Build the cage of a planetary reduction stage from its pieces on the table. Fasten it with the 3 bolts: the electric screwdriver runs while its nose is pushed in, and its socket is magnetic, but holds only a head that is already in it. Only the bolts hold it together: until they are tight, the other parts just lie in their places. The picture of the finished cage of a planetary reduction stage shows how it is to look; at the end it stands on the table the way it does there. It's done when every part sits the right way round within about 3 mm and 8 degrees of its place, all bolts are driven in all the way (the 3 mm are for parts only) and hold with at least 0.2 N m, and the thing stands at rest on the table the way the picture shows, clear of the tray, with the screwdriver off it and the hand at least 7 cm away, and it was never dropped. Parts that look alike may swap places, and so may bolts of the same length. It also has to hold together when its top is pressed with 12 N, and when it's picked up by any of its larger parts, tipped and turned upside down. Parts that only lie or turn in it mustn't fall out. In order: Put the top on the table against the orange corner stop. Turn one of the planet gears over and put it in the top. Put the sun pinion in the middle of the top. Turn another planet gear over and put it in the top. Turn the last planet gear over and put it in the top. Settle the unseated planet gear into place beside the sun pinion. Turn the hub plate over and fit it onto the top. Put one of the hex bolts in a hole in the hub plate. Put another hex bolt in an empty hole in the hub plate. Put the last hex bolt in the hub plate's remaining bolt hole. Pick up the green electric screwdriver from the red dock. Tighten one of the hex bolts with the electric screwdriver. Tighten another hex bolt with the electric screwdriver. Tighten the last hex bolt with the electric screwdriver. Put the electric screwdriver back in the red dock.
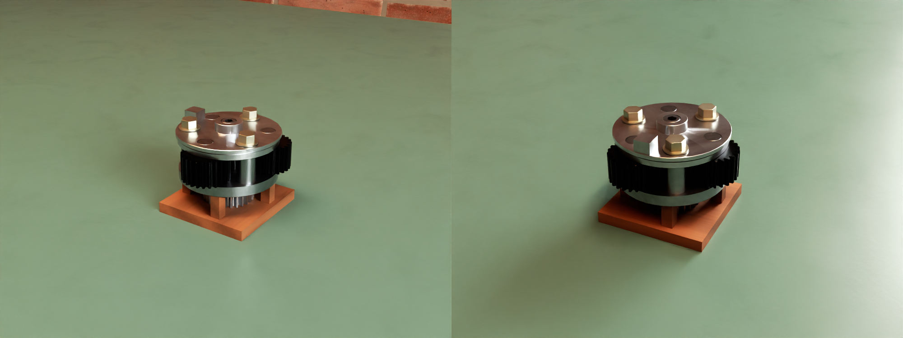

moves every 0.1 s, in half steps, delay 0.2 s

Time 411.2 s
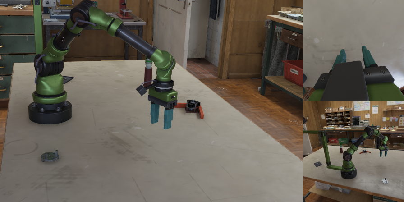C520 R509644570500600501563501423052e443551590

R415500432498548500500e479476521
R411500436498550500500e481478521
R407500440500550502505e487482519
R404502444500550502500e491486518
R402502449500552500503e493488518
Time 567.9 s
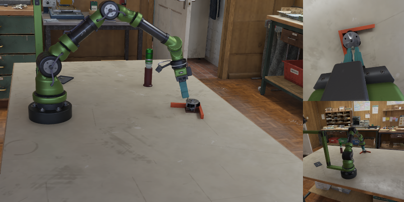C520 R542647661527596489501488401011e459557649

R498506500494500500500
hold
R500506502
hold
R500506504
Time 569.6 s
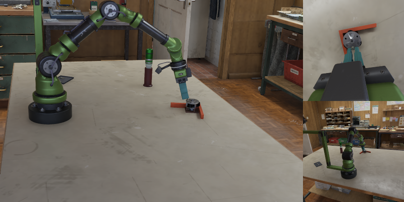C520 R542648661527596496500496400011e459557647

hold
R500500498500500500500
hold
hold
hold
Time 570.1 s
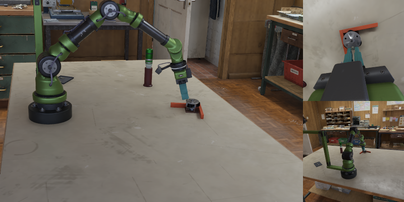C520 R542648661527596501501501400011e459556644

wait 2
R502504498
R502508498
R502510498
R500508498
R500506498
R500504498498500500514
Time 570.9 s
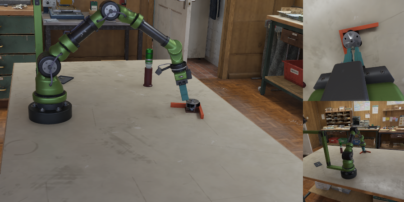C520 R542650661527596501501501400011e460557644

R500504498498500500510
hold
hold
hold
hold
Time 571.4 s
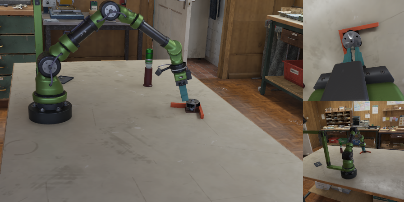C520 R542650660527596501501500400020e460557645

hold
R500494502
R500488500
R500478500
R500472500
R500474500
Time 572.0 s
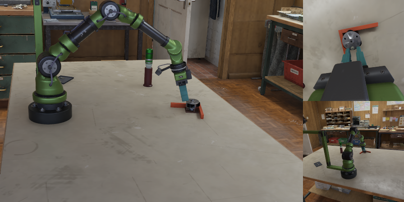C520 R542649660527596500501500400021e460557645

R500482500
hold
hold
R500500500
hold
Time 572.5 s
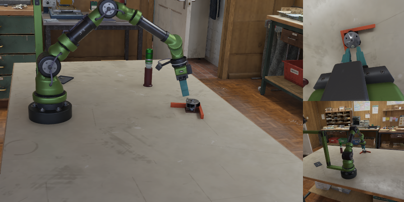C520 R542644660527596501501500400021e458555644

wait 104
R500500502
R494500510502500502500
R485500521502500504500
R472500537500500506500
R460500552500500510503
R445500568499502514500
R434500577499502516500
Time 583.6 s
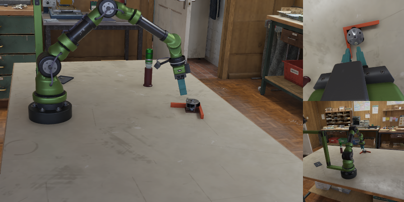C520 R539644665525597501501501400021e457554646

R428502581499500518500
R424502579501500520495
R417500574501500520500
R411500570499500520500
R407502566499500520505
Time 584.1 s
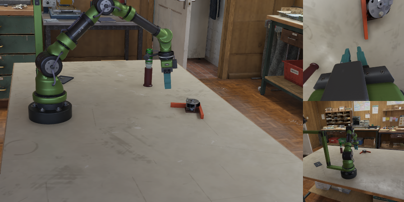C520 R519644687508600501500501400024e451553655

R405504562501500520500
R401504558501500520500
R397504553499502522500
R396502551499502522500
R398500547501500522503
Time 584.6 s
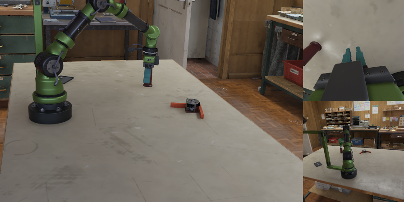C520 R496645702492600501500501400019e446551660

R398500547501500522500
R396500547501500522500
R394500549501500524500
R396498549499502524495
R398500549499502524500
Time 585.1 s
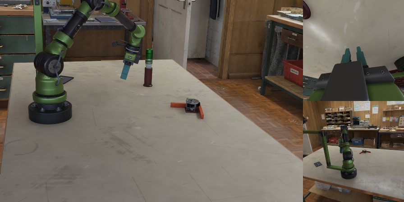C520 R468645716472596501499501400022e441550664

R396500549501500524500
R396500547501500522505
R396500543501500522500
R396498539501500524500
R396496533501502524500
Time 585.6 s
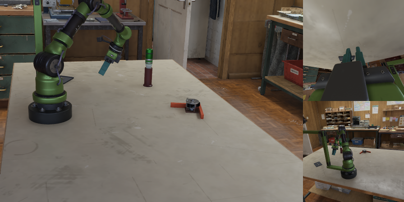C520 R440645729452588501498500400017e438552670

R395498525501502524500
R391500519501500524500
R397504515501500522500
R407510512501502520500
R428524507499502514500
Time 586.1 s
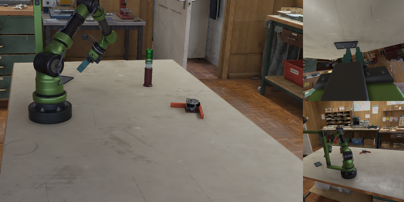C520 R412644737434575501498500400017e435555675

R450534504500500510500
R474536501
R490530500502500502500
R498518500
hold
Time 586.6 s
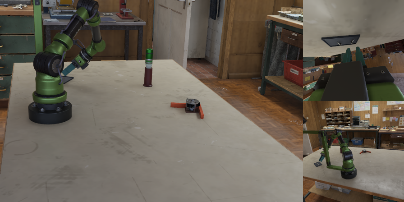C520 R394651739426567502497499400017e434560680

hold
hold
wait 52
R500500500500502502500
R498502502500504506500
R496504502502506510500
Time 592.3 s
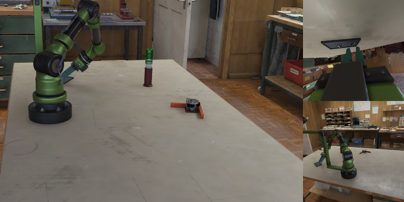C520 R394653739426567502497500400017e434561681

R492506502503510518500
R488508499503514524500
R484508497503514526500
R486506499503512524500
R490506500501508516500
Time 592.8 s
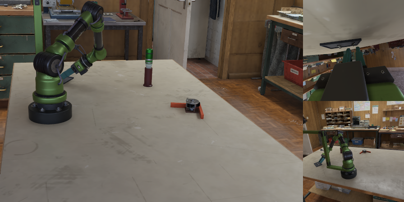C520 R392654739418557509489500401017e440565681

R494508500500504508500
R494512502500502504500
R494512502
R494508500
R496506500
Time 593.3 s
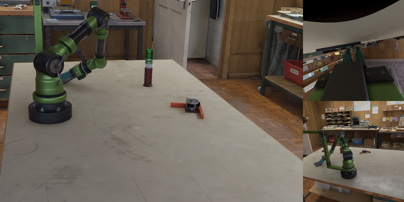C520 R390657739412545515483499402017e445571682

hold
hold
R500500500500500500483
R500500500
hold
hold
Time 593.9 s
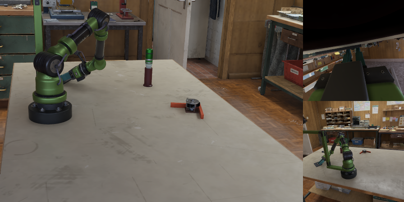C520 R389658739412545515483499402017e445571682

hold
hold
hold
hold
hold
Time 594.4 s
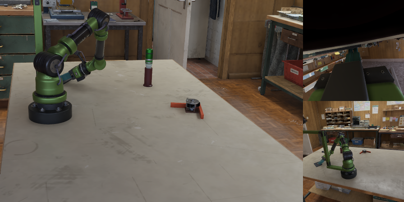C520 R389658739412545515483499402004e445571682

hold
hold
hold
hold
hold
R500500500500500500514
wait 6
R502498500500500496500
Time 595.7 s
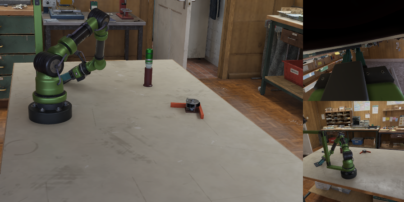C520 R389658739412545515483500402018e445571682

R504496500498500492500
R510492498497500488500
R514488497497500480500
R514486497497500476500
R516484499495500476500
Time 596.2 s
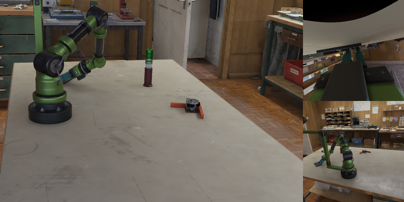C520 R390657739415550515482499402018e443568681

R514486499495500480500
R512492499497500486500
R506496498498500492500
hold
hold
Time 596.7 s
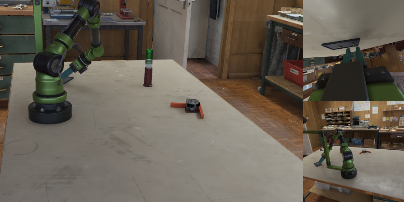C520 R394654738426566513482499402018e435559678

hold
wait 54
R498502502502496504500
R494502502502494510500
R490504504501490518500
R488506503501486526500
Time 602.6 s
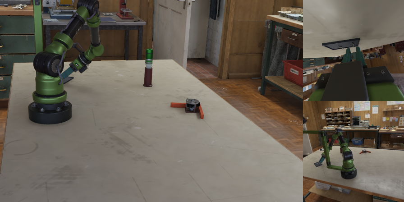C520 R394653738426566512483500401018e435559679

R488508503503484526500
R488506503503486524500
R490506502501490516500
R494508500502494510500
R492510502
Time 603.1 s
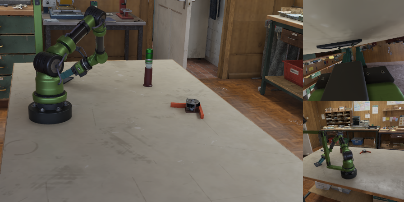C520 R391655739413549504495499400018e442571684

R492514502
R494510500
R498506500
hold
R500502500
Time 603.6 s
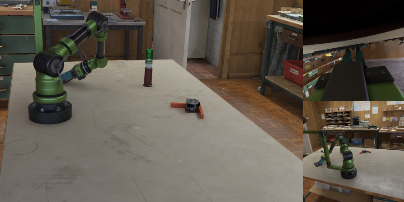C520 R389658739411545502498500400018e443575686

R500500500500500500482
R500500500
hold
hold
hold
hold
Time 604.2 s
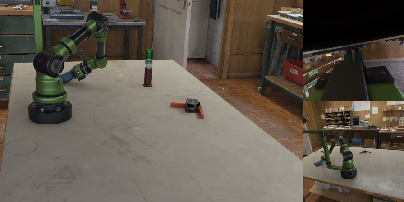C520 R389658739411545502498500400005e443575686

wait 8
R500500500500500500515
R500500500500500500513
hold
hold
hold
hold
hold
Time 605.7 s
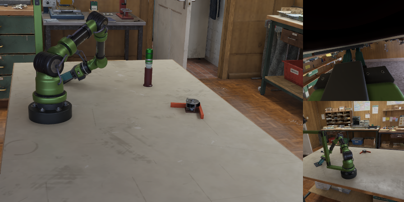C520 R389658739411545502498500400017e443575686

hold
hold
R502498500500500498500
R504496498500500492500
R508492498499500486500
R514488501499500480500
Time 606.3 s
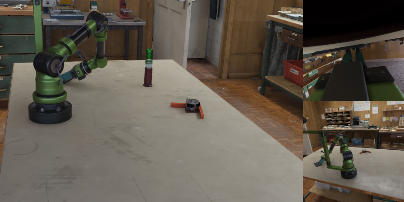C520 R389658739411546502498500400017e443575686

R516486501499500476500
R516484501499500474500
R514488501501500478500
R508490500501500486500
R506494500500500492500
